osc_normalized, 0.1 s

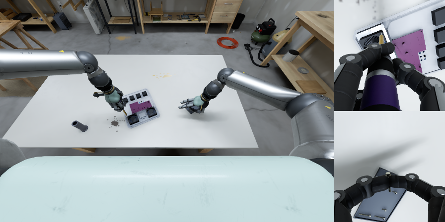R 502 -177 88, -1 28 -96, 32 91 26, 0, tips 0 -8 128, 23 92 138, 0 5 130, -23 89 140. L 497 281 172, 6 -4 -100, 100 -1 7, 24, tips 0 10 144, 23 -3 147, 0 -31 146, -23 9 140. Base. Head 0 60. Camera 122 0 748, 50 0 -87, 0 -100 0

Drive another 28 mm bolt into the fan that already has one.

[-0.027, 0.005, 0.007, 0.016, 0.073, -0.205, 1.00, 0.000, 0.000, 0.000, 0.000, 0.000, 0.000, 0.000, 0.000, 0.000, 0.000, 0.000, 0.000, 0.000, 0.000, 0.000, 0.000, 0.000, 0.000, 0.85, 0.000, 0.000, 0.000, 0.000, 0.000, 0.000, 0.000, 0.000, 0.000, 0.000, 0.000, 0.000, 0.000, 0.000, 0.000, 0.000, 0.000]
